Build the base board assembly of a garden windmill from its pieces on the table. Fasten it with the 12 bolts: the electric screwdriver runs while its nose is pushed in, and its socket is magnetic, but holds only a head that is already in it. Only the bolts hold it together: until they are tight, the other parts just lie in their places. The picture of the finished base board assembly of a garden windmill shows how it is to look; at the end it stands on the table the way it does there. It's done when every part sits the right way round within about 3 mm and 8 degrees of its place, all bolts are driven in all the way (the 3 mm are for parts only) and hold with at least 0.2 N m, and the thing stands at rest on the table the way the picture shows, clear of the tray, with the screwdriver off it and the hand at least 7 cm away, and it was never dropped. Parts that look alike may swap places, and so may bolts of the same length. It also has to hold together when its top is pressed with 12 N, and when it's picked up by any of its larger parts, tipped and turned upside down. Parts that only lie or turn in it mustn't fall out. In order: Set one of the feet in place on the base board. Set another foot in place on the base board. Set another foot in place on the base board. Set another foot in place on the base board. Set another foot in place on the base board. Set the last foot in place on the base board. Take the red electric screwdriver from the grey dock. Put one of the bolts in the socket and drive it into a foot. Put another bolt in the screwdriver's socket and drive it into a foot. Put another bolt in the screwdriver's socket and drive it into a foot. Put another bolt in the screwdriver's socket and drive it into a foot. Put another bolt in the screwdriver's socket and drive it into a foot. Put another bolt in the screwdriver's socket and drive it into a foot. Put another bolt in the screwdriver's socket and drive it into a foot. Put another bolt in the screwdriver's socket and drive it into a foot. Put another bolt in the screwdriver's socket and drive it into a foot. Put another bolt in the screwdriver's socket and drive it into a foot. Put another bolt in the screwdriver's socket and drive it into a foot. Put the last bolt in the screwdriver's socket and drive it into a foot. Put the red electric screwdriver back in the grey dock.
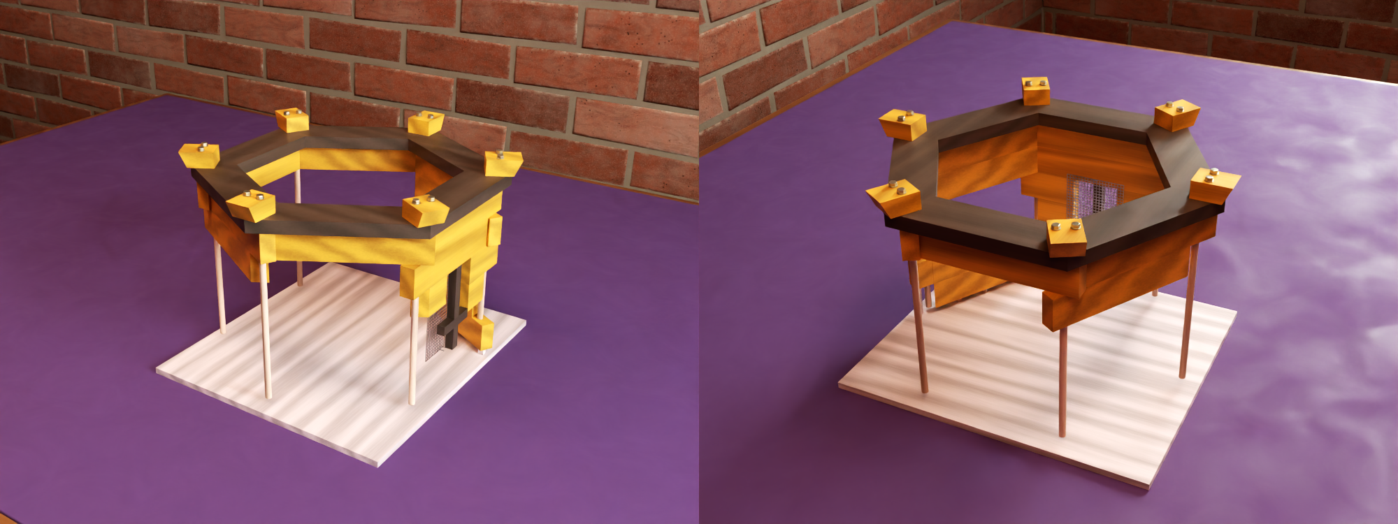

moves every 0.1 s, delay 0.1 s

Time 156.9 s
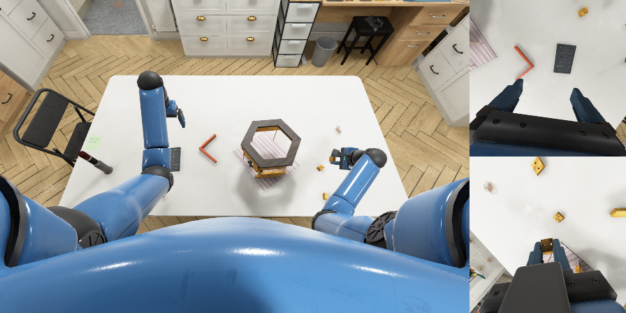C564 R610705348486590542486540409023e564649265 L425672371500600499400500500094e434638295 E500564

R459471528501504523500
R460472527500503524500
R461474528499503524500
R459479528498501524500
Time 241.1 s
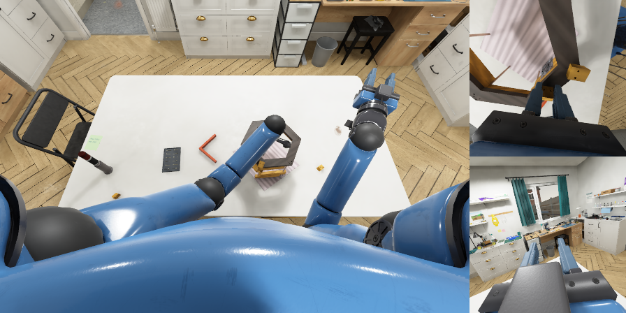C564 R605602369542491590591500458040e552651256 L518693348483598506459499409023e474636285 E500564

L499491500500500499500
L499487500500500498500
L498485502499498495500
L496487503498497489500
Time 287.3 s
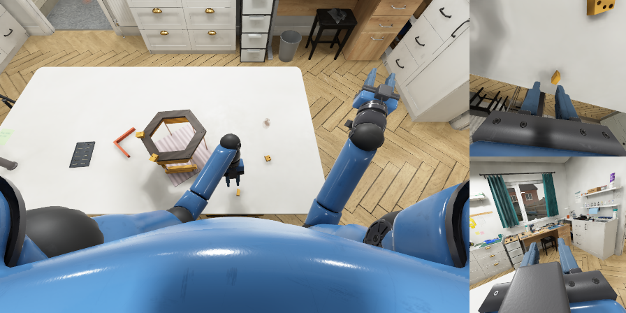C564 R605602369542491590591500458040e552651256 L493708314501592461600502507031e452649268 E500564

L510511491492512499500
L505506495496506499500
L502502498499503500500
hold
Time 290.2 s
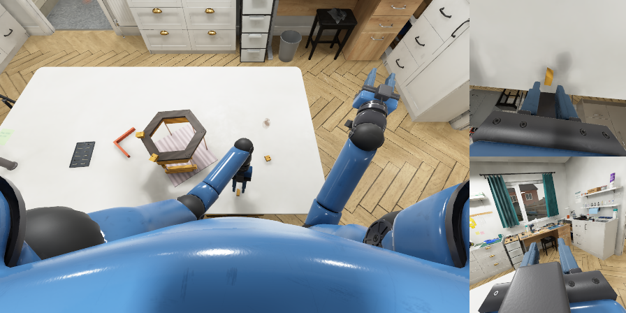C564 R605602369542491590591500458040e552651256 L498715310492586450599501485031e459646275 E500564

L499513500
L499511500
L500508500500500499500
L501504500
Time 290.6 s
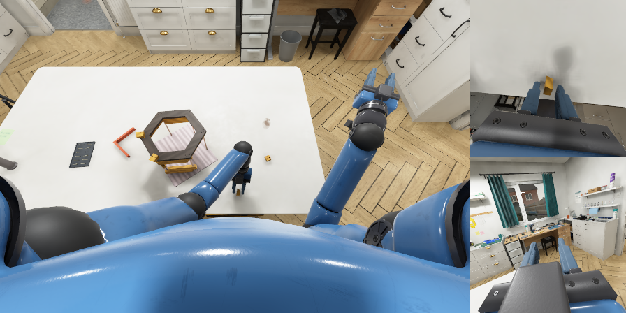C564 R605602369542491590591500458040e552651256 L498721310493586450599501486031e460645276 E500564

L501502500500500500500
hold
hold
L500500500500500500469
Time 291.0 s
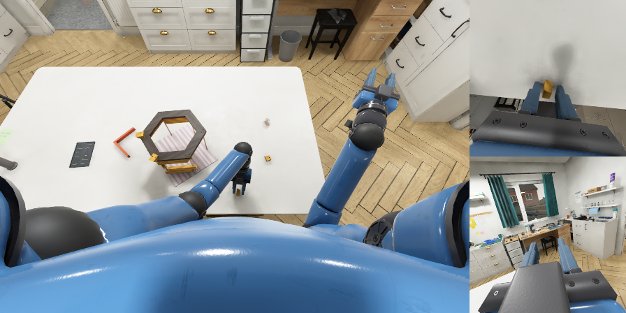C564 R605602369542491590591500458040e552651256 L498723310493586450599500486031e460644277 E500564

hold
hold
hold
hold
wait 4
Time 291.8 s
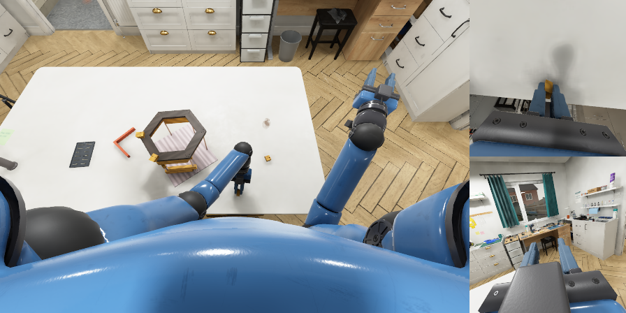C564 R605602369542491590591500458040e552651256 L498723310493586450599500486015e460644277 E500564

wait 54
L499497500
L499494500
L499489500
L499483501502499500500
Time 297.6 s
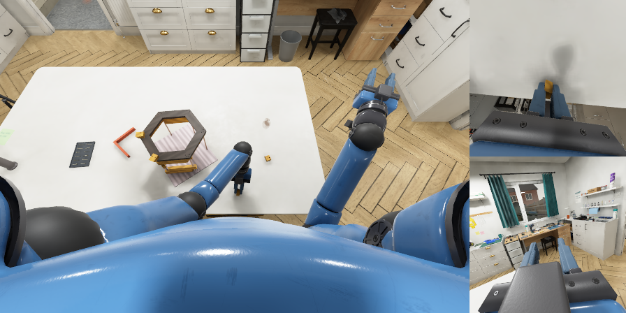C564 R605602369542491590591500458040e552651256 L498721310493586450599500486015e460645277 E500564

L495479502506497501500
L489476503509495501500
L482474506514492501500
L474471508520489503500
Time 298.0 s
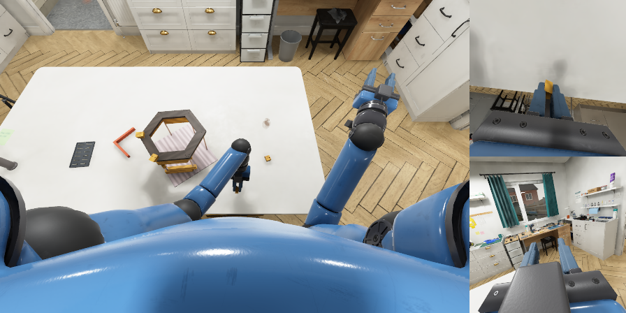C564 R605602369542491590591500458040e552651256 L496714311494589455599501489015e455648270 E500564

L468469509523488504500
L464467510523487505500
L462466511522487507500
L462465511521487508500
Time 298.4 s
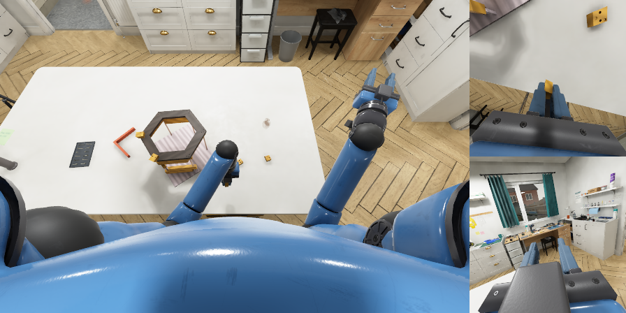C564 R605602369542491590591500458040e552651256 L483699315495599487599506510015e444652255 E500564

L461464510521487509500
L459462510520487510500
L458463509518487511500
L459465509517486511500
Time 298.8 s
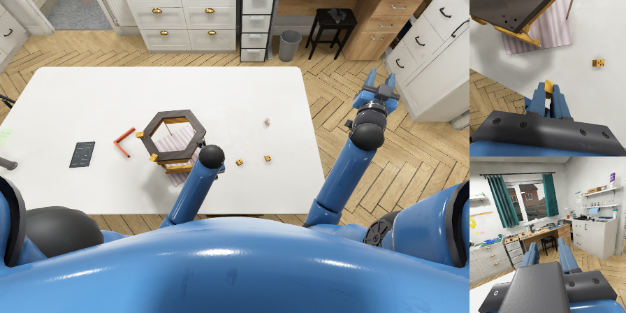C564 R605602369542491590591500458040e552651256 L465683320482597516594512532015e438652244 E500564

L458470512514484512500
L456477516511483513500
L454484521510482513500
L451490526510482512500
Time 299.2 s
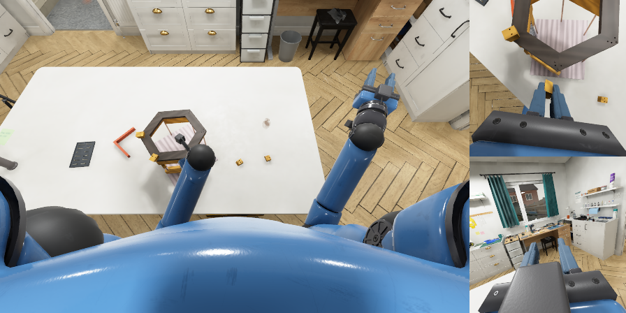C564 R605602369542491590591500458040e552651256 L450671324464589529584517552015e437652242 E500564

L450495527512483512500
L450496528515484512500
L451496527518486511500
L452495526519487511500
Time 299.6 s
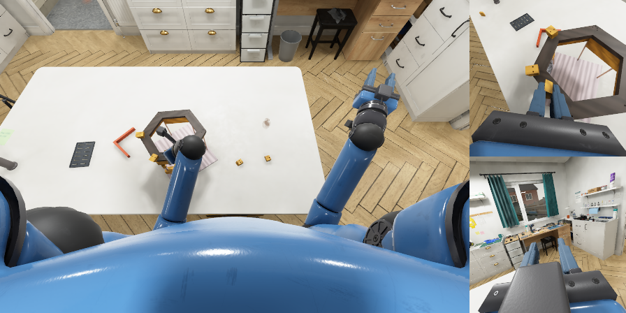C564 R605602369542492590591500458040e552651256 L428668334442576530564519575015e439652246 E500564

L458498524517488510500
L465503521514491509500
L475507515510494507500
L485510509507496504500
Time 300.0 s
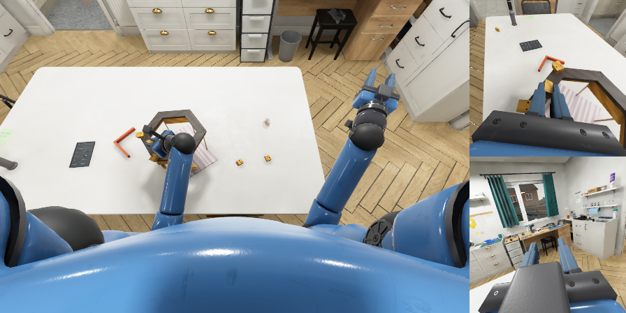C564 R605602369542491590591500458040e552651256 L408667346425556534544505589015e440652249 E500564

L493510504
L498507501
L500504500
hold
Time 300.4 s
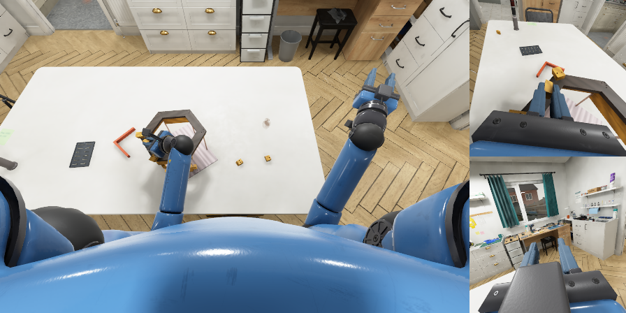C564 R605602369542491590591500458040e552651256 L403671348421551535541501591015e440652249 E500564

L500500500
hold
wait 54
L500500500
L500501500
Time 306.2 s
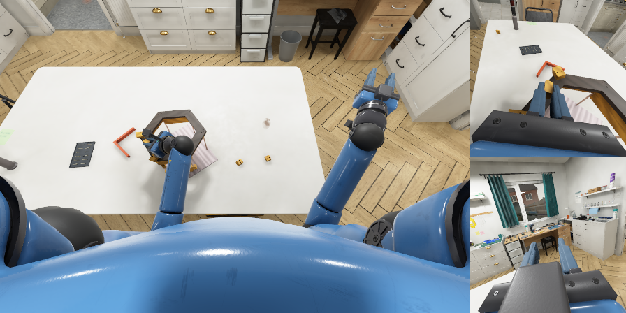C564 R605602369542491590591500458040e552651256 L403671349421551535541501591015e440652249 E500564

L500502501
L500504501
L500505501
L500505500
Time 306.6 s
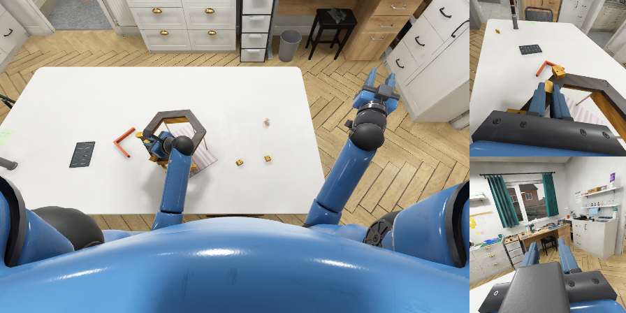C564 R605602369542491590591500458040e552651256 L403672349421551535541501591015e440652249 E500564

L500503500
L500502499
hold
hold
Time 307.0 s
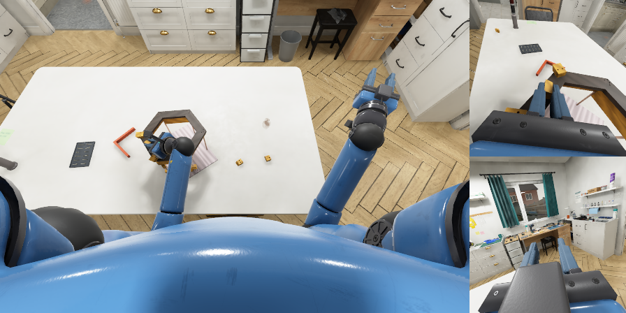C564 R605602369542491590591500458040e552651256 L403674349421551535541501591015e440652249 E500564

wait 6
L500501500500500500516
hold
hold
hold
hold
L500499500
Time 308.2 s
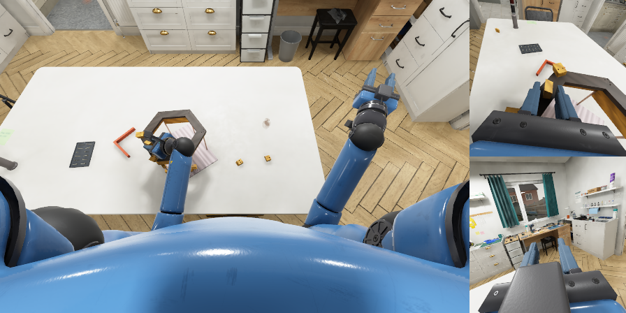C564 R605602369542491590591500458040e552651256 L403674349421551535541501591031e440652249 E500564

hold
hold
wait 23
L500498500
L500494500
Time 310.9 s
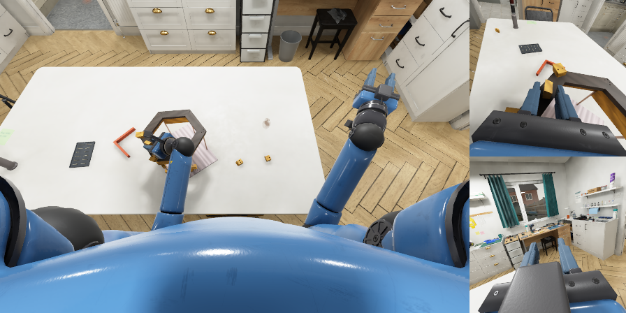C564 R605602369542491590591500458040e552651256 L403674349421551535541501591031e440652249 E500564

L500488500
L500481499
L500476499501500499500
L500474499502500497509
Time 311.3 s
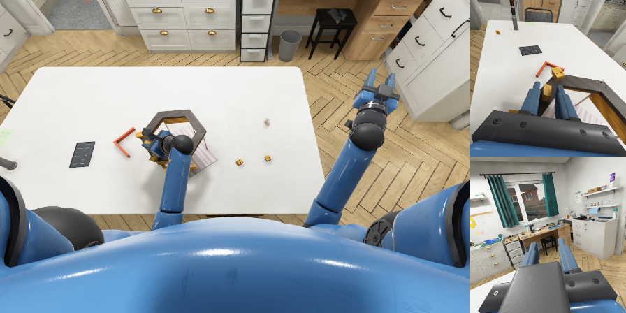C564 R605602369542491590591500458040e552651256 L403671349421551535541501591031e440652249 E500564

L499476500505500492500
L499481500509500486500
L500486500512500480500
L500489501515500475500
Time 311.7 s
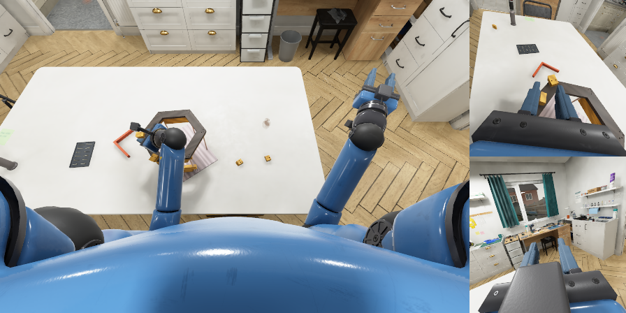C564 R605602369542491590591500458040e552651256 L403659349428557540541488591038e440652250 E500564

L500490502517499472500
L501490501517499471500
L501492501516499471500
L501494502515498470500
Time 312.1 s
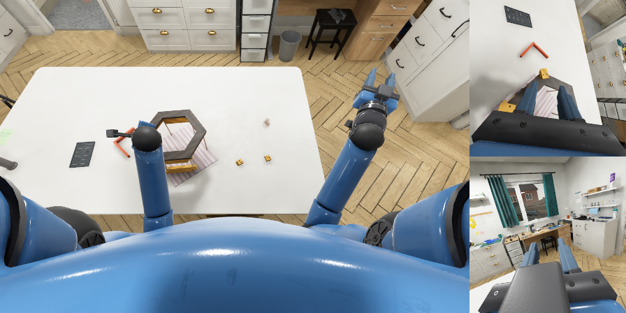C564 R605602369542491590591500458040e552651256 L404655349455570555527452583040e440652247 E500564

L502498502514498469500
L502503501512498469500
L501506501511498468500
L502508501510497467500
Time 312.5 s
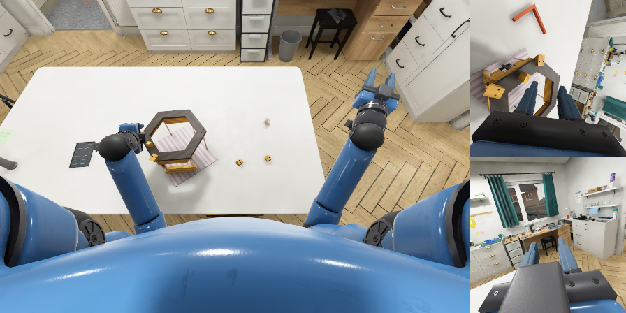C564 R605602369542491590591500458040e552651256 L404654350486571569496430571040e440652246 E500564

L502509500509497467500
L503509500508497468500
L502508500508497468500
L501506500508496467500
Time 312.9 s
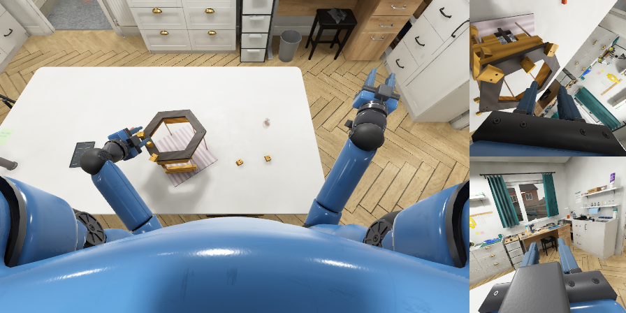C564 R605602369542491590591500458040e552651256 L405658350515560579458432560040e441652245 E500564

L501505500508496467500
L501504500508497467500
L500503500508497467500
L499503500508497468500
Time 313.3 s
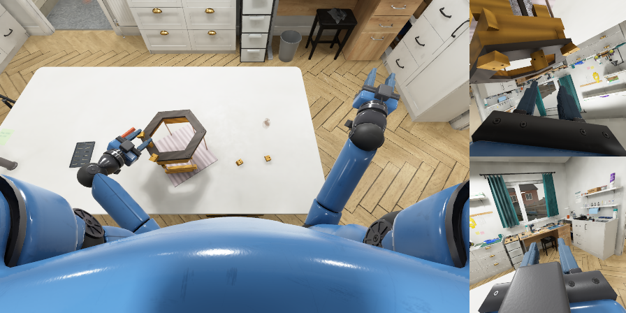C564 R605602369542491590591500458040e552651256 L405660350534540585429452551040e442652245 E500564

L498504500507497470500
L498503500506497473500
L498502499505498479500
L498501499503499487500
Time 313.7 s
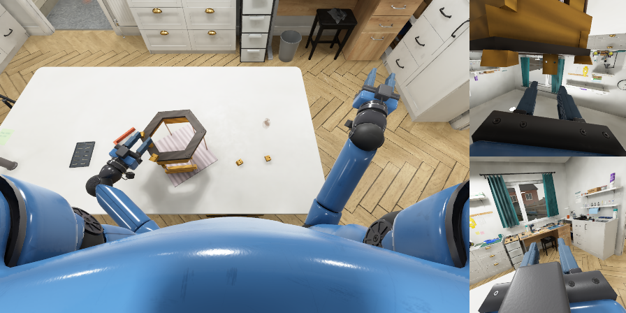C564 R605602369542491590591500458040e552651256 L404662350542509590410489543040e441652246 E500564

L499500500501499493500
hold
hold
hold
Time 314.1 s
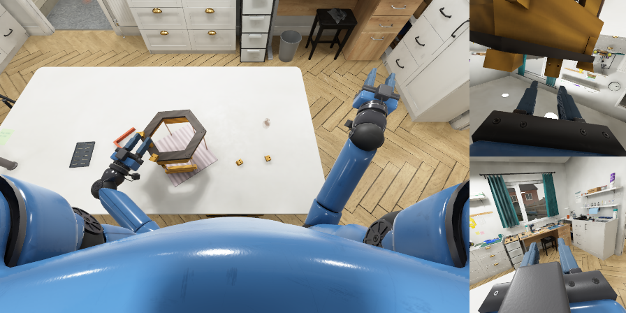C564 R605602369542491590591500458040e552651256 L404662350541500591409500541040e441652246 E500564

hold
hold
hold
hold
hold
hold
L500500500
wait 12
L500501499501500500500
L500504499
L500507499500499500500
L499510499
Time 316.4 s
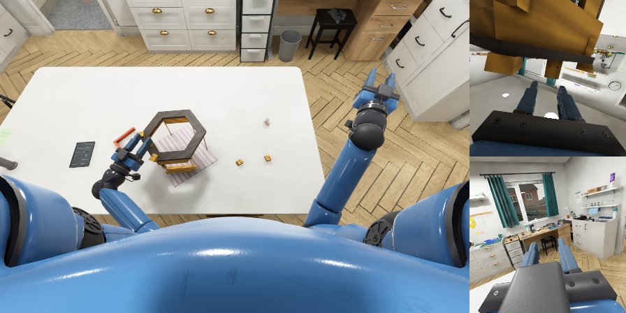C564 R605602369542491590591500458040e552651256 L404663350541500591409500541040e441652246 E500564

L500514499500499500500
L500515500
L500516499
L500514499
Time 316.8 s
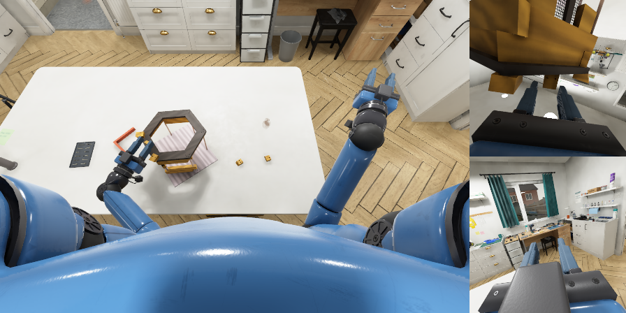C564 R605602369542491590591500458040e552651256 L404669350540500592408500540040e441652246 E500564

L500510499
L500506500
L500503500
L500502500
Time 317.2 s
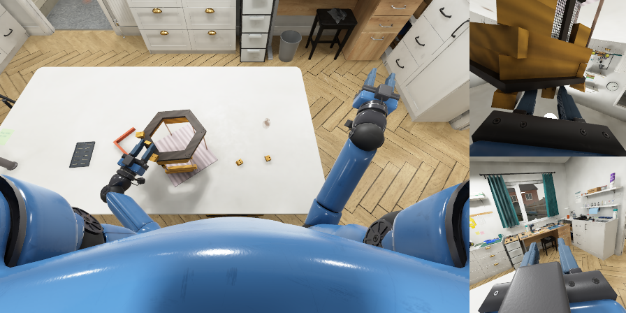C564 R605602369542491590591500458040e552651256 L404673349540500592408500540040e440652247 E500564

L499501500500500500460
hold
hold
hold
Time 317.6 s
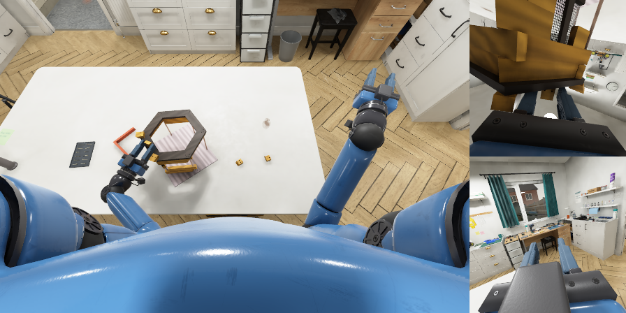C564 R605602369542491590591500458040e552651256 L404674349540500592408500540032e440652247 E500564

hold
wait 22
L500499500
L501496500
L501493500
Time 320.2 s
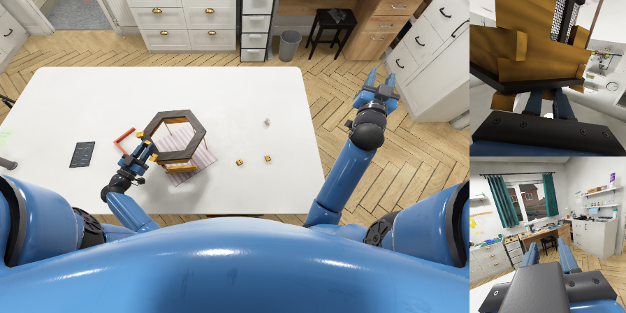C564 R605602369542491590591500458040e552651256 L404674349540500592408500540024e440652247 E500564

L502488501499501500500
L504484503497503500500
L508485508493506501500
L513490513488510502500
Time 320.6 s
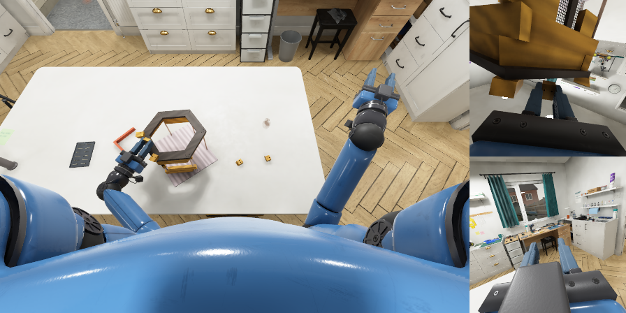C564 R605602369542491590591500458040e552651256 L405668351543503590410501543024e440652247 E500564

L518496518482514503500
L522501522477516504500
L524503525474516506500
L524503527472515508500
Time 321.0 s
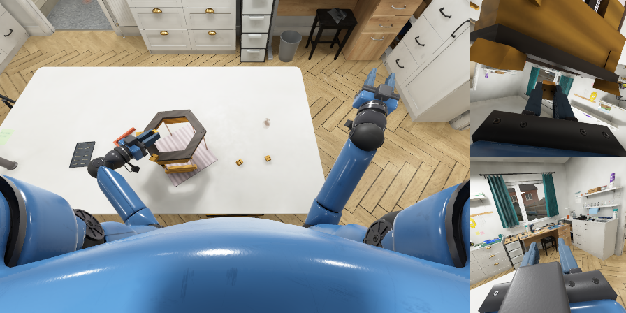C564 R605602369542491590591500458040e552651256 L412667358557526578418510557024e433652254 E500564

L523503527471512510500
L523502528471509513500
L523501529472506516500
L523501529474504518500
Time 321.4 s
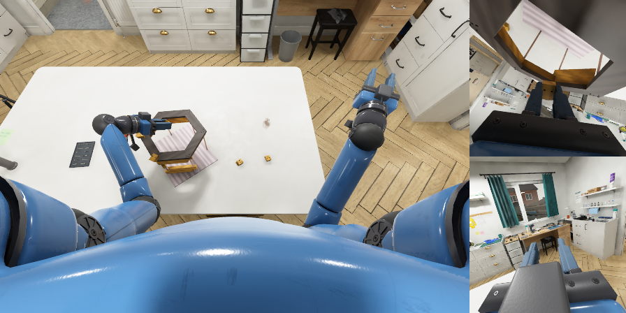C564 R605602369542491590591500458040e552651256 L424668372561567542427526563024e425647274 E500564

L522501529476501520500
L520500530478497523500
L518500531481494525500
L517501531485493525500
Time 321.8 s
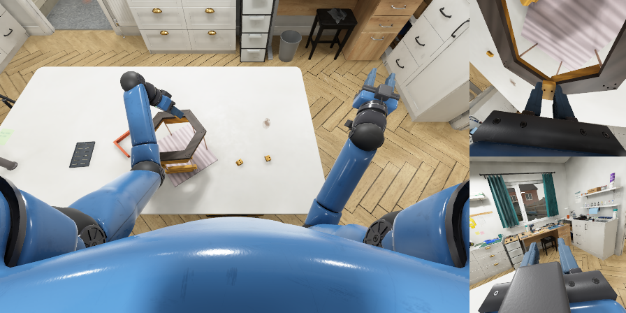C564 R605602369542491590591500458040e552651256 L432669383539591516420525555024e428635298 E500564

L514502526489493523500
L511505520493494519500
L506508513497496512500
L502510507499498506500
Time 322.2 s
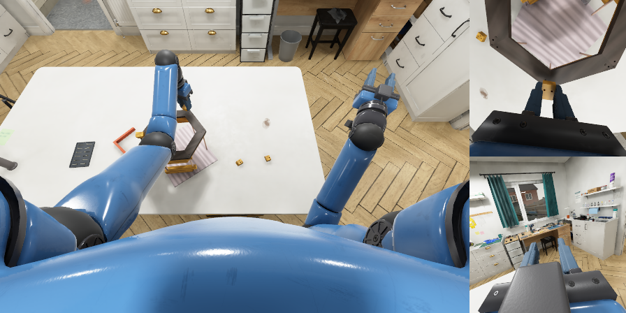C564 R605602369542492590591500458040e551651255 L439670395506600500410505543024e437622315 E500564

L500509502
L500506500
L500503499
hold
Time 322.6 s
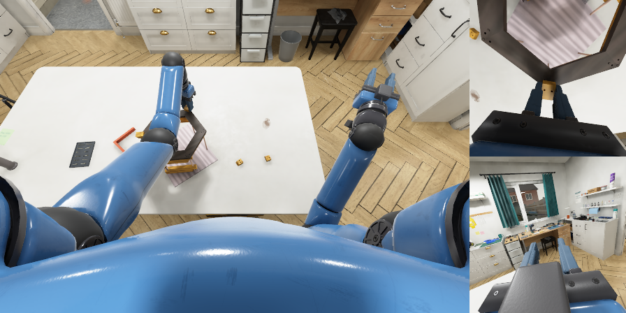C564 R605602369542491590591500458040e552651256 L440674397500600499409500541024e440620317 E500564

hold
hold
hold
L500499500500499500500
hold
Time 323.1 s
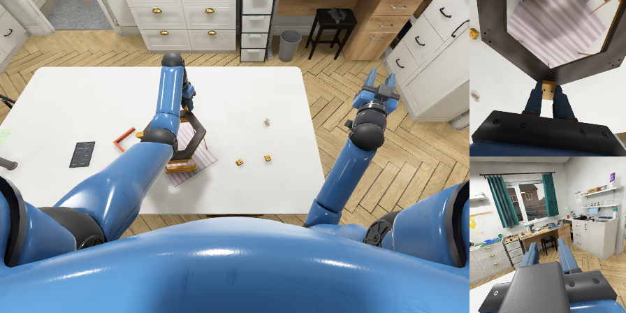C564 R605602369542491590591500458040e552651256 L440674396500600499409501541024e439620317 E500564

hold
L500500499
hold
hold
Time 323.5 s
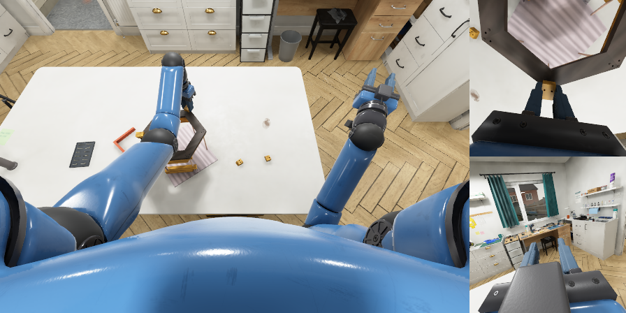C564 R605602369542491590591500458040e552651256 L440674396500600499409500541024e440620317 E500564

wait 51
L500500500
L500501500
L500502500500501500500
L500503500
L500504500
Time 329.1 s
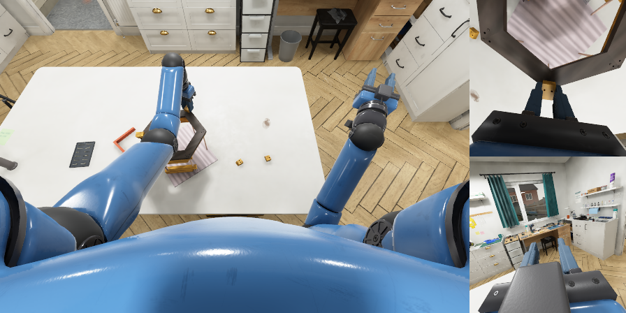C564 R605602369542491590591500458040e552651256 L440675396500600499409501541024e440620317 E500564

L500504500
L500503500
L500502500
L500502499
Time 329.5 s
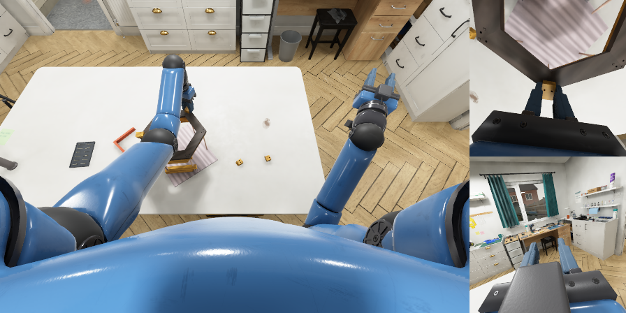C564 R605602369542491590591500458040e552651256 L440676396500600499409501541024e440620317 E500564

hold
hold
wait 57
L500501500500501500516
hold
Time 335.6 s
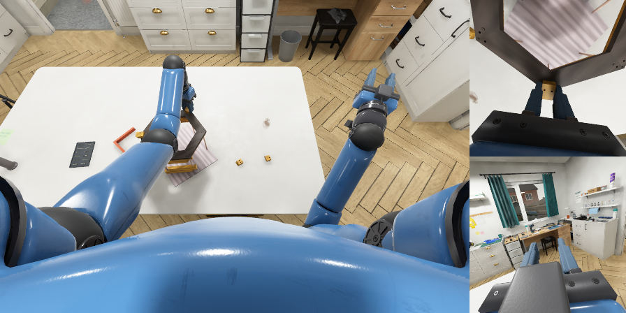C564 R605602369542491590591500458040e552651256 L440677396500600500409500541024e440620316 E500564

hold
hold
hold
hold
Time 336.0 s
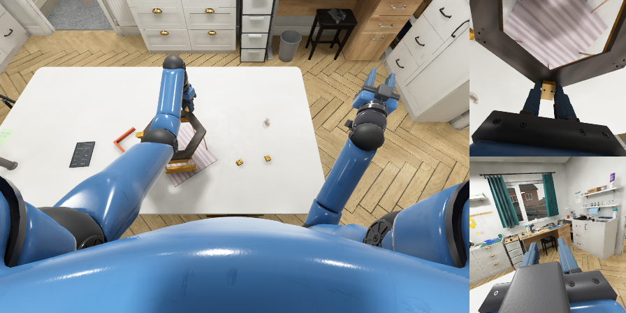C564 R605602369542491590591500458040e552651256 L440677396500600500409500542035e440620316 E500564

hold
hold
hold
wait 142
L500497499
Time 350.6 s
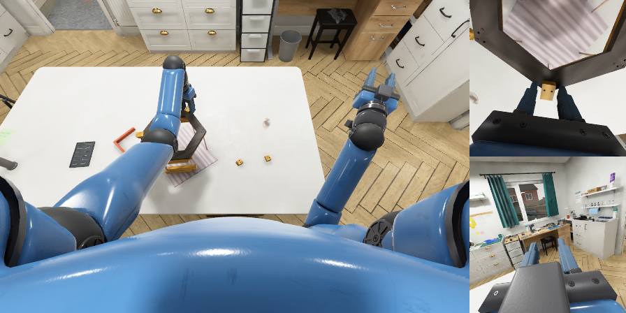C564 R605602369542491590591500458040e552651256 L440677396500600500409500542040e440620316 E500564

L500493499
L500487499
L501481499
L502478499501500500500
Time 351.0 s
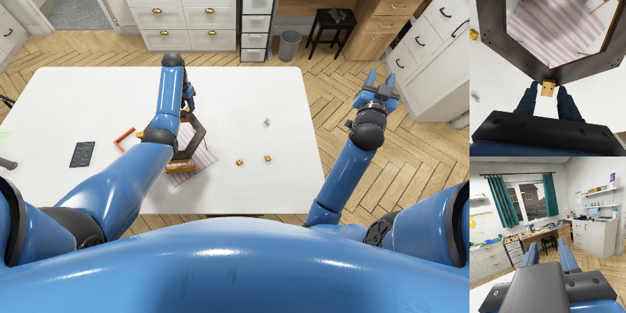C564 R605602369542491590591500458040e552651256 L440673396500600500409500542040e440620316 E500564

L504478498503501500500
L511487495506503499500
L519499492510504498500
L526510488513506498500
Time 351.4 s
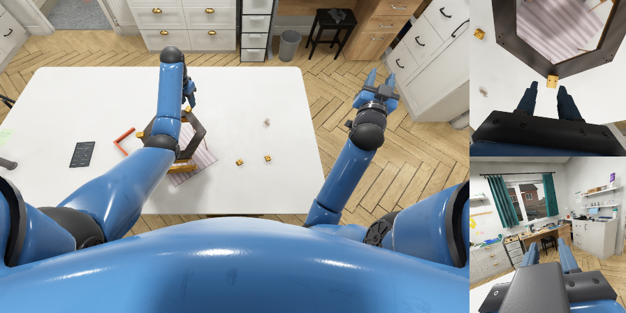C564 R605602369542491590591500458040e552651256 L443666395501600507411498545040e441623313 E500564

L533518484514508497500
L537522482512509496500
L539524481510510496500
L540524480509510496500
